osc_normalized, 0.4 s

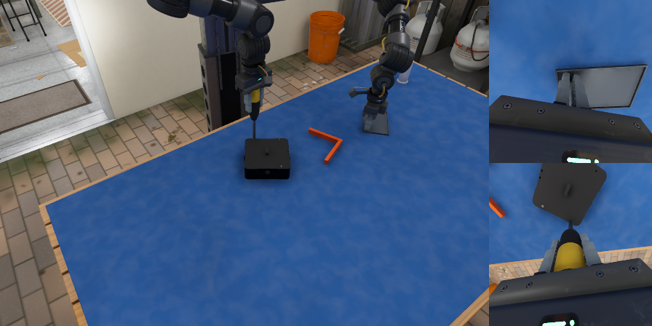R 427 -59 198, 1 0 -100, 34 -94 0, 36. L 463 389 16, 0 0 -100, -65 76 0, 6. Base. Camera 1326 -392 873, -68 22 -70, 33 94 -2

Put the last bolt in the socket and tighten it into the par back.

[0.014, 0.004, -0.001, 0.000, 0.000, 0.000, 1.00, -0.012, 0.014, 0.000, 0.000, 0.000, 0.000, 0.62, 0.000, 0.000, 0.000]
